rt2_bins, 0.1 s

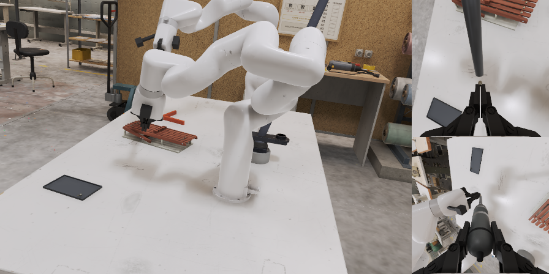R 397 127 354, -6 65 -76, 7 -76 -65, 35. L 376 304 184, 23 -41 -88, -97 -19 -16, 1. Camera -16 1429 593, 15 -93 -35, -97 -20 10

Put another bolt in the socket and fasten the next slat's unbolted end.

0 128 128 128 128 128 128 198 128 125 130 130 130 126 255
